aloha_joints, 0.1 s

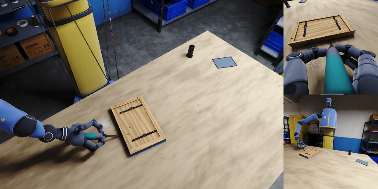R joints 34 58 -78 91 -15 18 138, 676 -252 53, 33 77 -55, 88 -46 -12, 17, tips 0 -20 157, 15 20 159, -15 19 158. Torso joints 947. Base. Camera 1115 -348 954, -47 37 -80, 61 79 1
[0.599, 1.011, -1.353, 1.580, -0.260, 0.306, 2.403, 0.11, 0.000, -0.020, 0.157, 0.015, 0.020, 0.159, -0.015, 0.019, 0.158, 0.947, 0.000, 0.000, 0.000]

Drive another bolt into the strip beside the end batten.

[0.601, 1.008, -1.352, 1.582, -0.264, 0.299, 2.404, 0.02, 0.000, -0.008, 0.151, 0.015, 0.009, 0.155, -0.015, 0.007, 0.152, 0.947, 0.000, 0.000, 0.000]
